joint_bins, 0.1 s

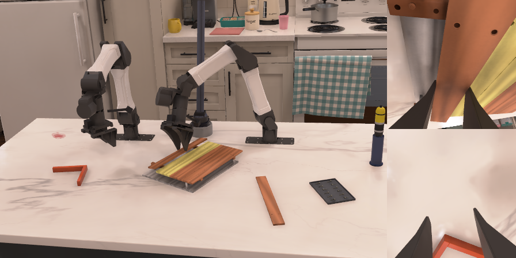R joints -4 6 104 70 90 37, 326 -290 856, 1 0 -100, 65 76 1, 50. L joints 64 17 102 42 116 29, 274 -21 816, 52 -8 -85, 46 87 20, 34. Camera 2036 417 1634, -90 -20 -38, -19 98 -6

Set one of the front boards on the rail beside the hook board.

128 128 128 128 128 128 169 128 128 129 126 128 128 100
